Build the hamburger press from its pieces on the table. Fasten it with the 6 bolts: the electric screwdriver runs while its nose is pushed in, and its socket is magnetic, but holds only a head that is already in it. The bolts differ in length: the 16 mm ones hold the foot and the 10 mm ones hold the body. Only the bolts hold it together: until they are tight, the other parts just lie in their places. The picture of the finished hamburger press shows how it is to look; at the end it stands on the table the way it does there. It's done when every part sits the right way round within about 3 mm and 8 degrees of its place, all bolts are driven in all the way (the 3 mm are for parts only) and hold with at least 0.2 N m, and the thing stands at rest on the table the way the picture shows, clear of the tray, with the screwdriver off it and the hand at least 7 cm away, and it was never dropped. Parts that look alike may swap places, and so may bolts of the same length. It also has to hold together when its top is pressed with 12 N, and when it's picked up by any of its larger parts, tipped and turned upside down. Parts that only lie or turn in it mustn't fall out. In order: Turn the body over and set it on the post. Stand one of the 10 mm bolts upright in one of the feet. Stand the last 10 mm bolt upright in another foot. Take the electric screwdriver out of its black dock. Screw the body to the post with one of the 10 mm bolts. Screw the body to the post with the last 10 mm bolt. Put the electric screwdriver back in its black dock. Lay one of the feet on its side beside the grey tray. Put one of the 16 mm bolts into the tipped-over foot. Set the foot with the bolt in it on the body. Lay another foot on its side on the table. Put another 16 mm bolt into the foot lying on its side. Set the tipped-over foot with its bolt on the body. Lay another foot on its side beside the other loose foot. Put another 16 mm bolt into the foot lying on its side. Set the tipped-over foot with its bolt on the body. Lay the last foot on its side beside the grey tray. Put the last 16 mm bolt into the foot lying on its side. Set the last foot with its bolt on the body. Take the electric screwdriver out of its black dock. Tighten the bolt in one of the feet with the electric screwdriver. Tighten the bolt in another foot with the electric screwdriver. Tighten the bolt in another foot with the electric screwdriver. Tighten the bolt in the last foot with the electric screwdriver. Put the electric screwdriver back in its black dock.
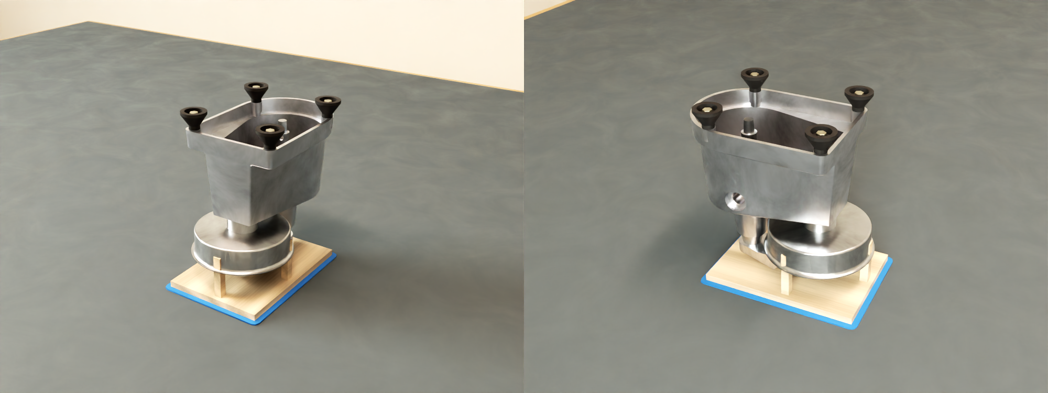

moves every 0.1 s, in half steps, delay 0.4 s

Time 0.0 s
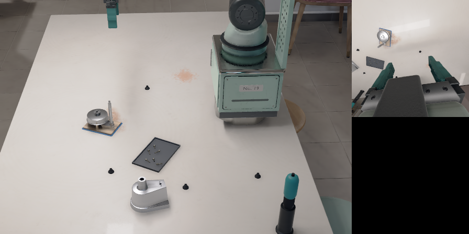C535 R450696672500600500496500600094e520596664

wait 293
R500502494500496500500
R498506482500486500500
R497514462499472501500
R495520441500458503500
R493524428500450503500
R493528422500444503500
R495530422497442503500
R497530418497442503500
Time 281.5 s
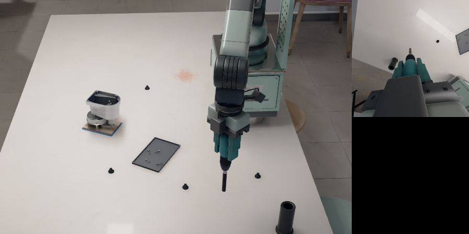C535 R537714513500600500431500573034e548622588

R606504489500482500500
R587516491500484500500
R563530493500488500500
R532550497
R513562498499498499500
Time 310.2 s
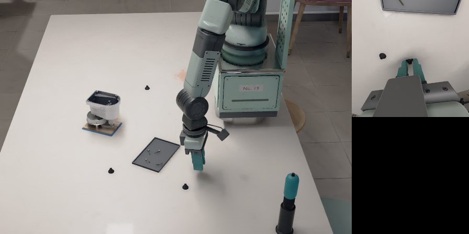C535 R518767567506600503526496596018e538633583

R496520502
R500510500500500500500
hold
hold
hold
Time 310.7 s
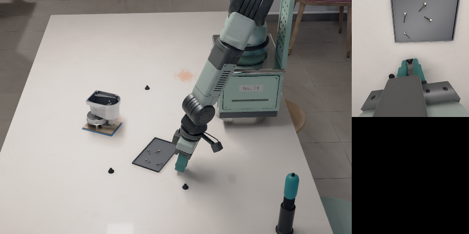C535 R506771569479597507532500595018e551640576

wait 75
R500500500500500500514
hold
hold
hold
hold
hold
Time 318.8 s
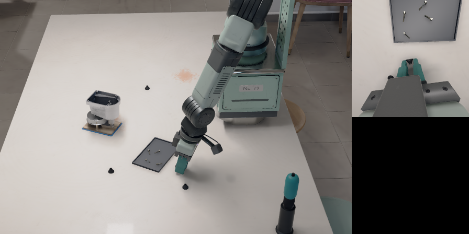C535 R506773569479597507532500595018e550641576

R500494500500502500500
R499482501500504500500
R496470504499514501500
R492464512497530500500
R489464517496544499500
R488470522493554499500e512488505
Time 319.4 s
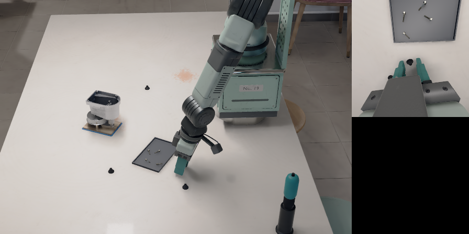C535 R506772569479597507533500594032e551641576

R488478522493558499496
R487484523493560499500
R485488525493560499496
R487494523493560499496
R485496525493562499500
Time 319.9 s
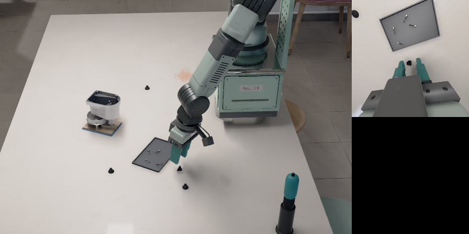C535 R503764573482598510562504578032e554636578

R487498523493560499496
R487498523492558500500
R487498523493558499496
R485498522493560499500e487506499
R485498522493560499500
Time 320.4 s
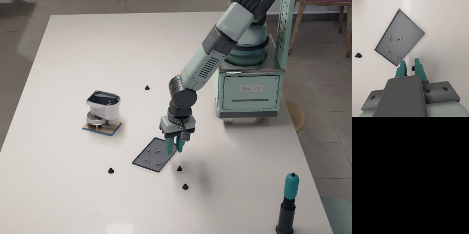C535 R500761579489599511594507534020e553636578

R487500520493558499500
R484500523493560499500
R485504522493560499500
R485508522493560499500
R485512522493560499500e476512500
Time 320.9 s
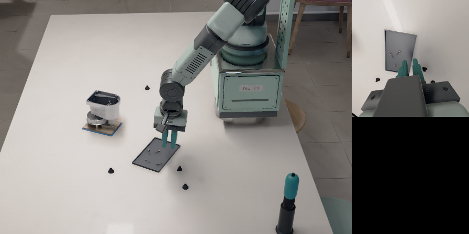C535 R496761585495599509598507481016e549637578

R485516522493560499500
R488520519494554500500
R488528516494544500500
R492530512496530502500
R495526506497514500500
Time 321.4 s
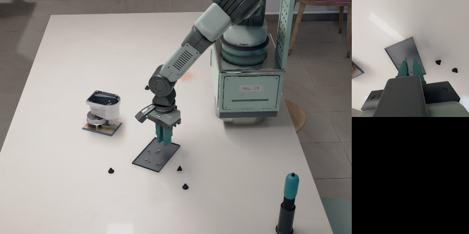C535 R492763590499600504574503433016e542638579

R500520500
hold
hold
hold
hold
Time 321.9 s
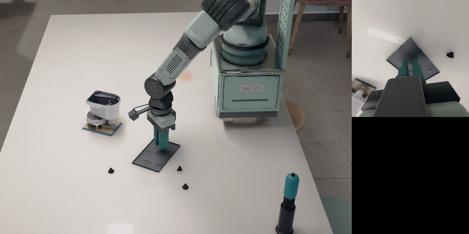C535 R490769593500600500552500415016e535643579

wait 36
R500502500
R500504500
R501508499
R501510499
R501510499
R500508500
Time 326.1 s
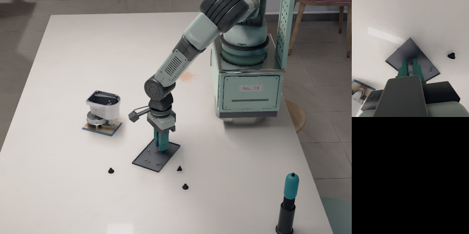C535 R490770593500600500553500415016e534644578

R500506500
R500506500
hold
R501504501
R501504501
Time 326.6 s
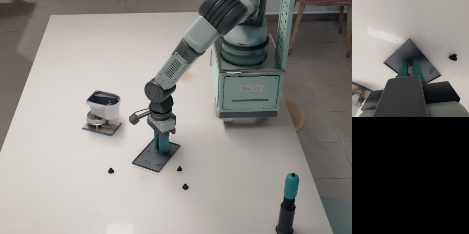C535 R490773593500600500553500415016e533646578

R500504500
R500500500
hold
hold
hold
hold
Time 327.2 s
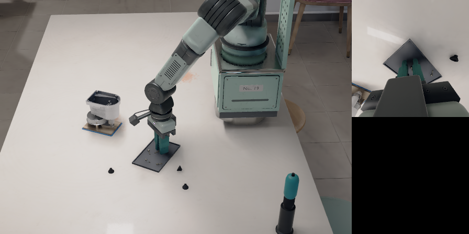C535 R491773593500600500553500415016e533647578

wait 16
R500500500500500500484
hold
hold
hold
hold
hold
hold
hold
hold
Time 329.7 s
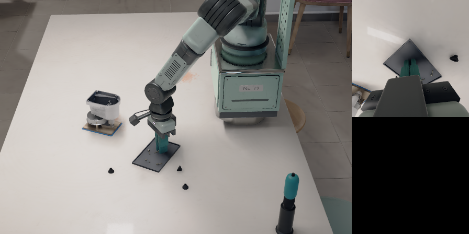C535 R491773593500600500553500415006e533646578

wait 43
R500496500
R500484500500498500500
R500472497501494501500
R503466494504482501500
R502468491507468501500
R502480489508456500500
R502492486510448501500
R504498484510444501500e529510489
R502500483510442501500
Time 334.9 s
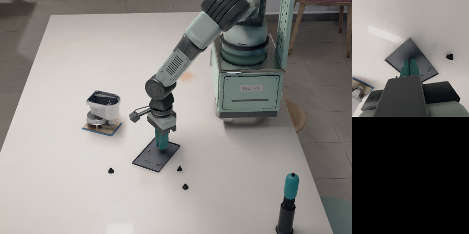C535 R491769592499600501557501418006e535642579

R502500483510442501500
R504498484511442502500
R505498483511444502500
R502498483511444502500
R502500483510444501500
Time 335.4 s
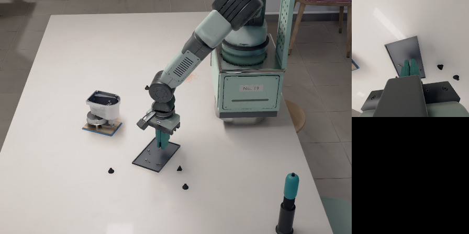C535 R491766589496600509587507452006e542642577

R502498483510442501500
R502498483510444501500
R502498483510444501500
R502500480511442502500
R502498480511442502500
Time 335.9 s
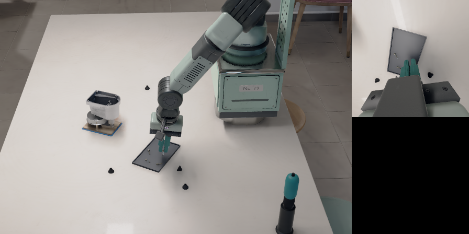C535 R492765584489598515599511502006e548643576

R502498480510442501500
R502498483510444501500
R504498481510444501500
R505498480510444501500
R502498480510446501500
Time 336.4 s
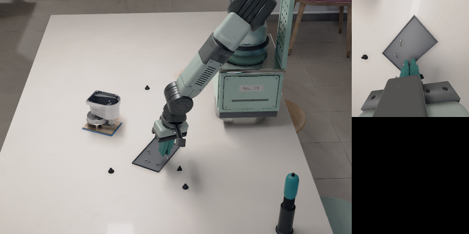C535 R493765580479596516585509552006e552642576

R505502483510450501500
R508512486507462501500
R514520488504474501500
R512522492501488501500
R510518495
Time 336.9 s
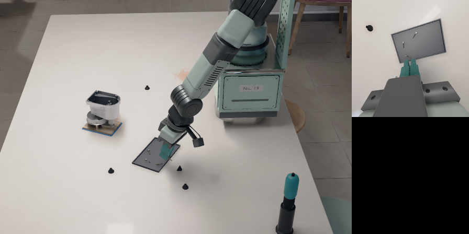C535 R493765575471595512549503587006e552640577

R506512497
R501504499
hold
hold
hold
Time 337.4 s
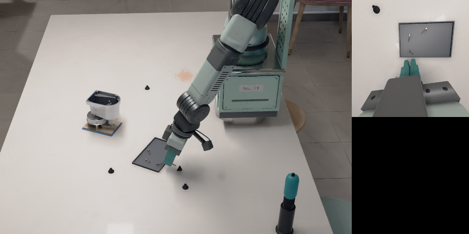C535 R496769572468594510530500595006e553642575

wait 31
R501500499
R506502497
R507502495
R508504497
hold
R506502500
R504502498
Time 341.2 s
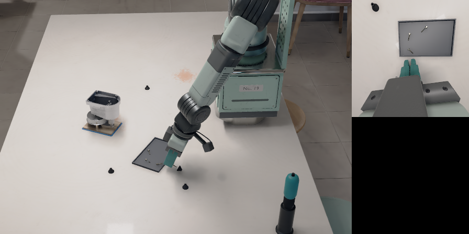C535 R497769572468594510530500595006e553643575

R506504497
R506504497
R507504498
R508504497
R508504497
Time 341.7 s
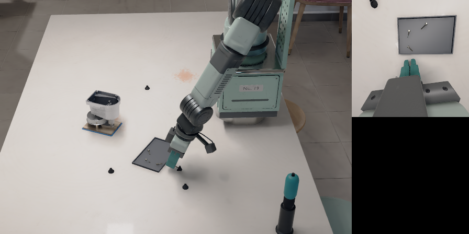C535 R498770571468594510530500595006e555643575

R507504498
hold
hold
hold
hold
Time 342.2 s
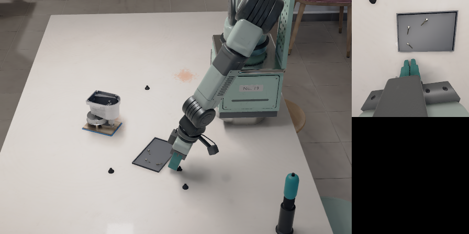C535 R500771570468594510530500595006e557644574

hold
hold
hold
hold
hold
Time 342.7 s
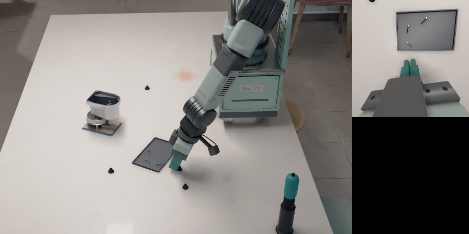C535 R500771570468594510530500595006e557644574

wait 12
R500500500501500499526
hold
R500500500500500500500
hold
hold
hold
hold
R500500500498500490500
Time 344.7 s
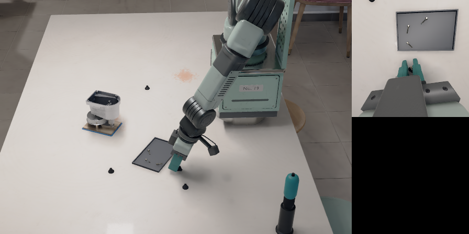C535 R500771570468594510530500595023e557644574

R503500500495500479500
R504498498489500465500
R508498497484500453500
R506496497482500446500e332472573
R508494497481498441500
R508494497481498439500
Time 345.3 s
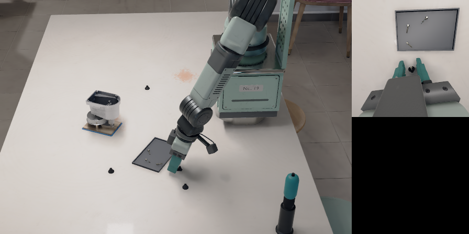C535 R500771570475596509530499595032e550642576

R508492497482498440500
R510494498482500440500
R511494497481500441500
R508494497482500440500e420572546
R508494497482500440500
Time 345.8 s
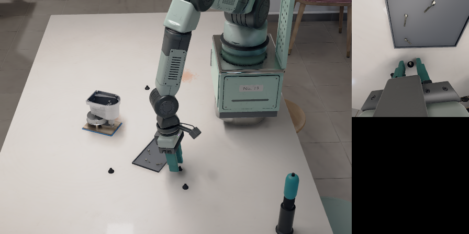C535 R503771570520598494530500596032e512637593

R508494497481500441500
R508494500482500446500
R506496500487500455500
R503498500492500471500
R503498500495500485500
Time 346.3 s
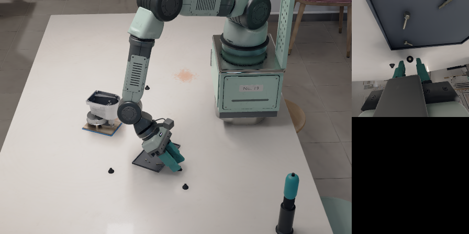C535 R505769569565573481529499596032e490652606

hold
R500500500
hold
hold
hold
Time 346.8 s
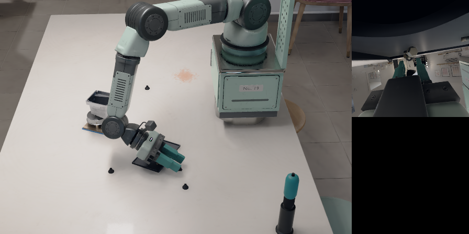C535 R506768569585546475529500596032e481669612

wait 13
R500502500
R500504500
R499508499
R499508499
R500508500
R500506500
R500506500
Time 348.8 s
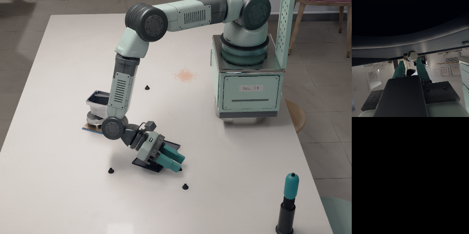C535 R506768569585545474529500596032e481670613

hold
hold
hold
hold
R500498500500500500495
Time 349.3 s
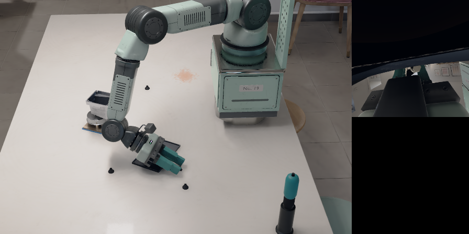C535 R506770569586545475529500596032e481672612

hold
R500500500
R500500500500500500495
hold
R500500500500500500495
hold
R500500500500500500495
hold
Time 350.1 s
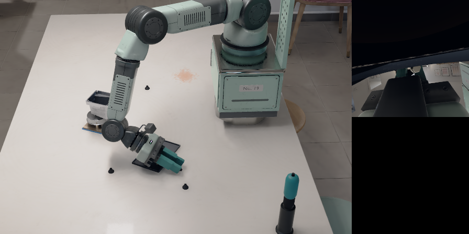C535 R506770569585545475529500596022e481672612

R500500500500500500495
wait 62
R500496500
R499484501
R492468503497496503500
R475454515492484509500
R457452526488472516500
